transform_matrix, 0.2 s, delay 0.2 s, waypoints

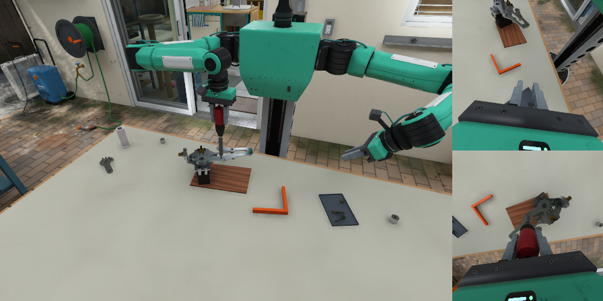R 483 -116 1071, 1 0 -100, 0 -100 0, 37. L 473 328 1017, -23 -63 -74, -94 35 -1, 21. Base. Camera 1177 195 1510, -73 -31 -61, -37 93 -3
right matrix: 1.000 -0.003 0.008 0.483 -0.003 -1.000 -0.004 -0.116 0.008 0.004 -1.000 1.071; gripper: 0.037
left matrix: -0.263 -0.936 -0.234 0.473 -0.689 0.352 -0.634 0.328 0.676 -0.005 -0.737 1.017; gripper: 0.021
base: 0.000 0.000 0.000

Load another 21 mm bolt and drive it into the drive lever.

right matrix: 1.000 -0.004 0.004 0.483 -0.004 -1.000 -0.001 -0.116 0.004 0.001 -1.000 1.071; gripper: 0.000
left matrix: -0.263 -0.936 -0.234 0.472 -0.689 0.352 -0.634 0.328 0.676 -0.005 -0.737 1.016; gripper: 0.020
